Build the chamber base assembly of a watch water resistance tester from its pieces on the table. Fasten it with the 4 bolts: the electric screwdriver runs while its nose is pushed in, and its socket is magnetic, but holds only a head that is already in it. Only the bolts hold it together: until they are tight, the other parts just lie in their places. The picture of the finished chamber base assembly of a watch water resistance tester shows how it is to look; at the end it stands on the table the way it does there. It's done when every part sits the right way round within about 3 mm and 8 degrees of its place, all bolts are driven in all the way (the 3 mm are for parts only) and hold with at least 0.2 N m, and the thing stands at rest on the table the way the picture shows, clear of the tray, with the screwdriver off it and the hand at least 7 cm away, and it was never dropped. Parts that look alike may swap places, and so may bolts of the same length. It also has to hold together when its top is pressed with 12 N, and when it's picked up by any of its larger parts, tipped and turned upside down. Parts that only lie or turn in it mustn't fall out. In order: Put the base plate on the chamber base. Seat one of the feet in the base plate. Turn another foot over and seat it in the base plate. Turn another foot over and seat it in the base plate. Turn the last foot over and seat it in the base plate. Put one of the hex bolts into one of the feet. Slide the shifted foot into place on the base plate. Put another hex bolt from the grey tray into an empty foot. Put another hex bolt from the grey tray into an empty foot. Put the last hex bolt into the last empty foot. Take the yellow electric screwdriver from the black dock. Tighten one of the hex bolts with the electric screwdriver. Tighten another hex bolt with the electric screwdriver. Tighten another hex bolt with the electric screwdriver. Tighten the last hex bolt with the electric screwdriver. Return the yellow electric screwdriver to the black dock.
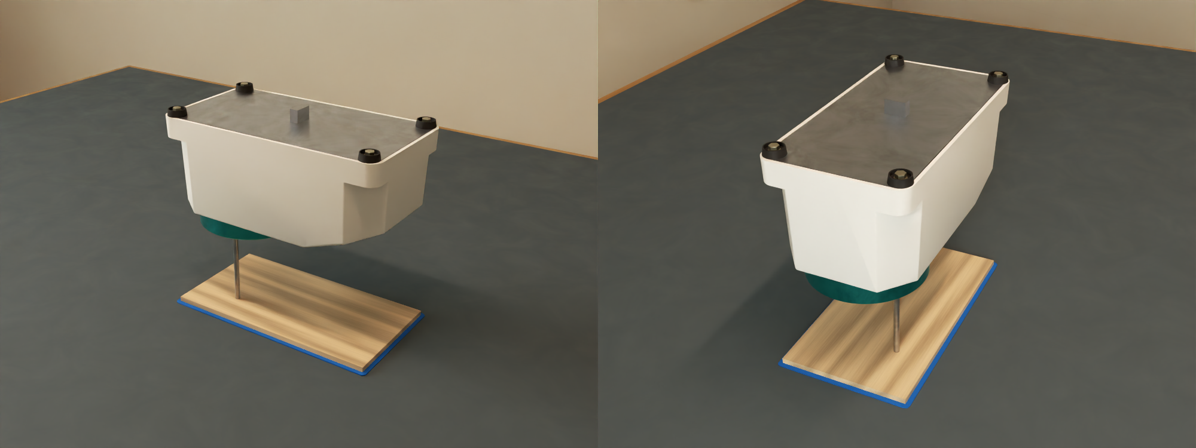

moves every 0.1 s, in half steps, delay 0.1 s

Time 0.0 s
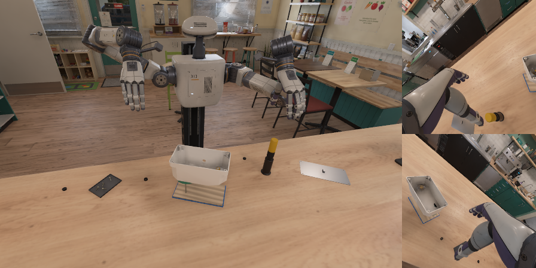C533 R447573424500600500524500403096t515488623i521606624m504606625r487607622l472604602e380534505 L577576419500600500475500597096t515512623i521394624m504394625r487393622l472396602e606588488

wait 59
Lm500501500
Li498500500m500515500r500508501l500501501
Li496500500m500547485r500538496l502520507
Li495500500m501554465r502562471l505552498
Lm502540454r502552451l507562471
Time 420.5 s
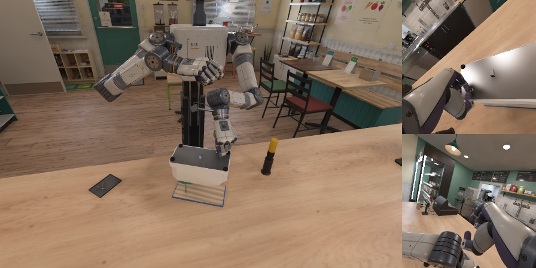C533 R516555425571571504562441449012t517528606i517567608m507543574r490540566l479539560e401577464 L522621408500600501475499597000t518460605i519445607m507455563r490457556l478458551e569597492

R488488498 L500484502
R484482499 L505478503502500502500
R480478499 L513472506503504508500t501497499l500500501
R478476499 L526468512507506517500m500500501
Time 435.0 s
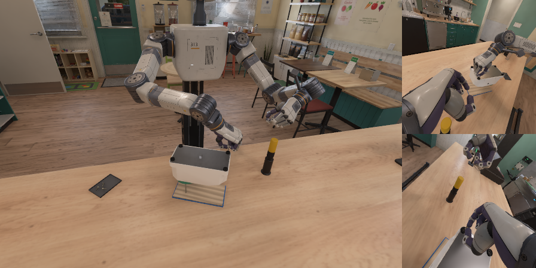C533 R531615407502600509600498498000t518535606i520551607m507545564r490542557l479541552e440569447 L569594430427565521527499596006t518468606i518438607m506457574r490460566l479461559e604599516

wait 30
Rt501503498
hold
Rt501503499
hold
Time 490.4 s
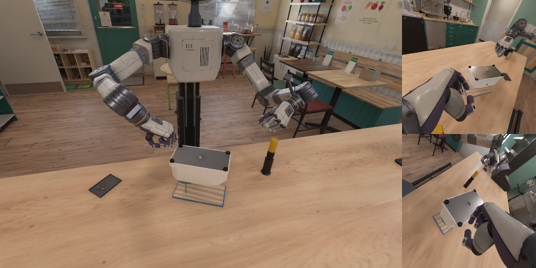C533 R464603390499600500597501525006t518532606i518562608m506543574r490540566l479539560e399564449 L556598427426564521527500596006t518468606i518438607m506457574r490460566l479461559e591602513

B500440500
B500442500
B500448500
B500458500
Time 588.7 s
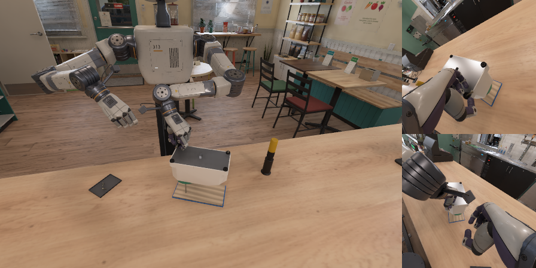C533 R438595419530591529569500428006t517532606i518562608m507543575r490540566l479539560e337570466 L480620416500600500428500569015t517474606i517432608m506457574r490460566l478461559e538569468

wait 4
Lt500499500i500501500
Lt500495500i501505500
hold
Lt500498500i500501499
Lt500499499i500502498m500500499r500500499l501500499
Lt500498499i500503499m500500497r500500497l501500497
hold
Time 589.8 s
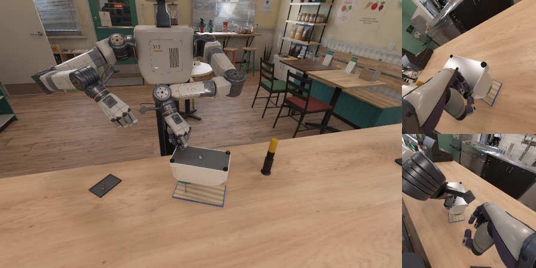C533 R438595419530591529569500428006t517532606i518562608m507543575r490540566l479539560e337570466 L480620416500600500428500569009t518470606i518436607m506457574r490460565l479461559e538569468

Lt500498500i500502500m500500497r500500497l500500497
Lt500501501i500500501m500500503r500500503l500500503
Lt500500501m500500503
Lt500498499i500503499m500500501r500500501l500500501
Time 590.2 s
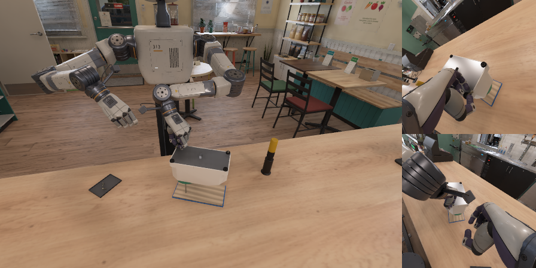C533 R438595419530591529569500428006t517532606i518562608m507543575r490540566l479539560e337570466 L480620416500600500428500569005t517468606i518439607m506457573r490460564l479461558e538569468

Lt500497499m500500497r500500497l500500497
Lt500497499l501500497
Li500502500m500500497r500500497l501499498
Lm500500497r500500497l500499498
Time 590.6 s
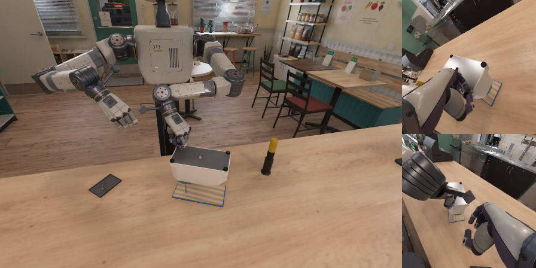C533 R438595419530591529569500428006t517532606i518562608m507543575r490540566l479539560e337570466 L480620416500600500428500569001t518465605i518442606m506457571r490460563l479461556e538569468

Lt500499500i500502500m500500497
Lt500498500m500500497r500499498l500499498
Lm500499498
Lt500498500i500502500r500499499
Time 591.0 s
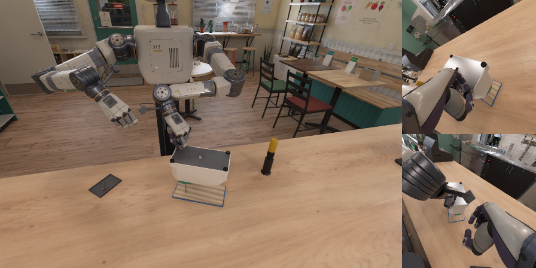C533 R438595419530591529569500428006t517532606i518562608m507543575r490540566l479539560e337570466 L480620416500600500428500569000t518463605i519444606m507457567r490459560l479459554e538569468

Lm500499499r500499499
hold
Lt500498500i500502500
hold
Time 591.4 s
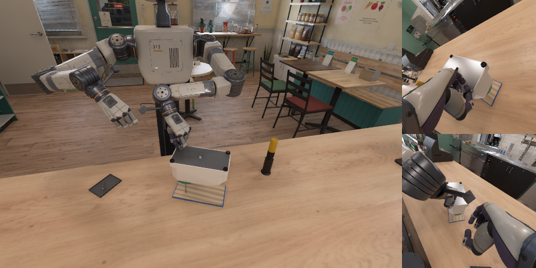C533 R438595419530591529569500428006t517532606i518562608m507543575r490540566l479539560e337570466 L480620416500600500428500569000t518462605i519445606m507456565r490458559l479459553e538569468

hold
Lt500498499i500502499
hold
hold
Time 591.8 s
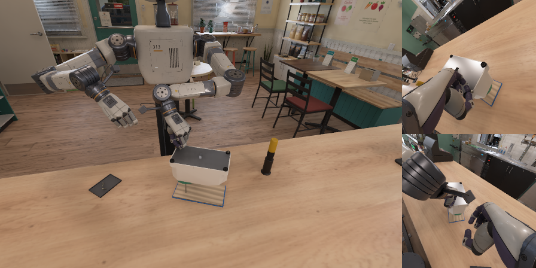C533 R438595419530591529569500428006t517532606i518562608m507543575r490540566l479539560e337570466 L480620416500600500428500569000t518461605i519446607m507456565r490458559l479459553e538569468

hold
hold
hold
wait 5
Lt500498500
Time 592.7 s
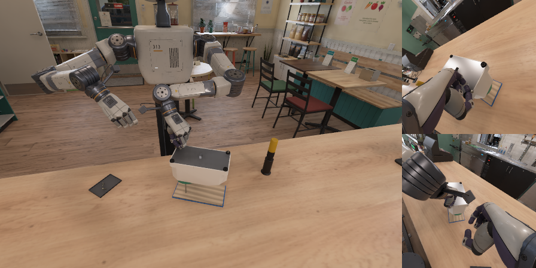C533 R438595419530591529569500428006t517532606i518562608m507543575r490540566l479539560e337570466 L480620416500600500428500569000t518461605i519446607m507456565r490458559l479459553e538569468

hold
hold
L502500500
L504500497i500503499
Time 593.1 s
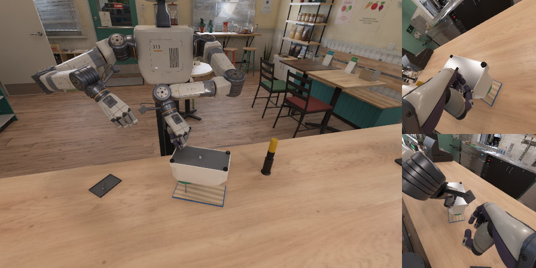C533 R438595419530591529569499428006t517532606i518562608m507543575r490540566l479539560e337570466 L480620416500600500428500569000t518460605i519446607m507456565r490458559l479459553e538569468

L503500495
L503500493
L503500493
L505500491
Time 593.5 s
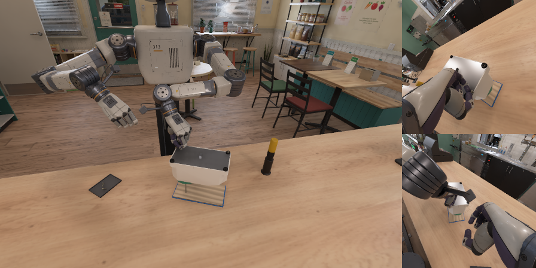C533 R438595419530591529569500428006t517532606i518562608m507543575r490540566l479539560e337570466 L481620415500600500428500569000t518461606i519446607m507456565r490458559l479459553e538569468

L505500491t500497499
L506498489
L506498487
L508500485i501503498
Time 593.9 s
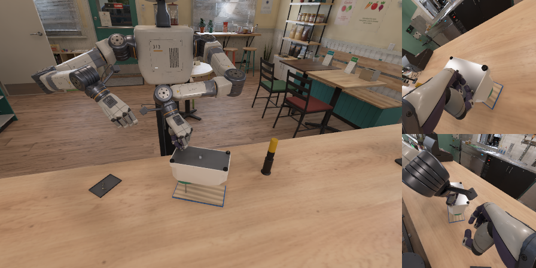C533 R438595419530591529569500428006t517532606i518562608m507543575r490540566l479539560e337570466 L482620413500600500428500569000t517460606i519446608m507456565r490458559l479459553e538568467

L508502485
L510500484
L510500484
L508500487
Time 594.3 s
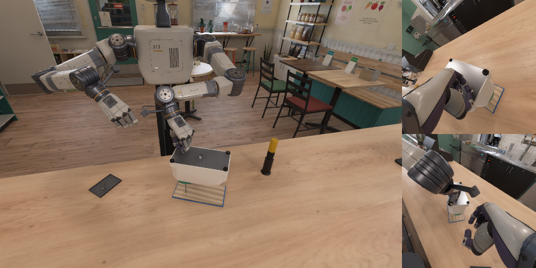C533 R438595419530591529569500428006t517532606i518562608m507543575r490540566l479539560e337570466 L484620410500600500428500569000t517460606i519446608m507456565r490458559l479459553e538568467

L508500489
L505502491
L503502493
L501502496
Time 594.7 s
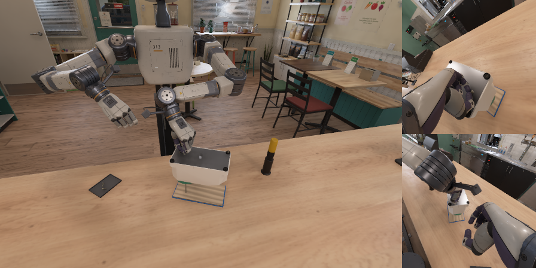C533 R438595419530591529569500428006t517532606i518562608m507543575r490540566l479539560e337570466 L485620408500600500428500569000t517460606i519446607m507456565r490458559l479459553e538568467

L502502498
hold
hold
hold
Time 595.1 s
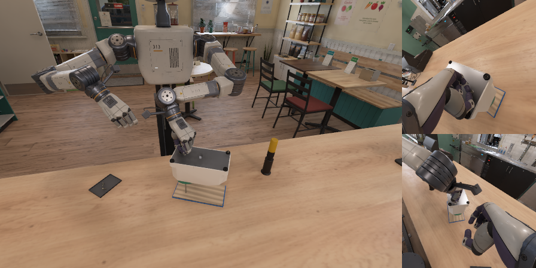C533 R438595419530591529569500428006t517532606i518562608m507543575r490540566l479539560e337570466 L485621407500600500428500569000t517460606i519446607m507456565r490458559l479459553e538568467

hold
hold
hold
Lt501498499i500502499
Lt500499500i500501500
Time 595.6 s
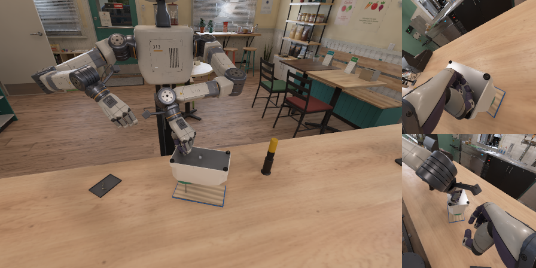C533 R438595419530591529569500428006t517532606i518562608m507543575r490540566l479539560e337570466 L485621407500600500428500569000t517460606i519446607m507456565r490458559l479459553e538568467

Lt500501500i500499500
Lt500502500i500498500
Lt500502500
Li500498500m500501503r500500502l500500502
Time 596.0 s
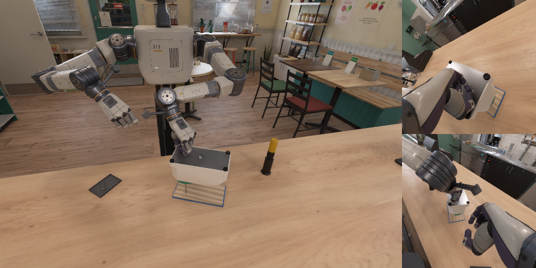C533 R438595419530591529569500428006t517532606i518562608m507543575r490540566l479539560e337570466 L485621407500600500428500569000t518462606i519445608m507456565r490458559l479459553e539568467

Lt500503500i499496500m500501505r500502503l500502503
Lm500500506r500502504
Lm500500505r500502503l500502503
Lm500500502r500500502l500500502
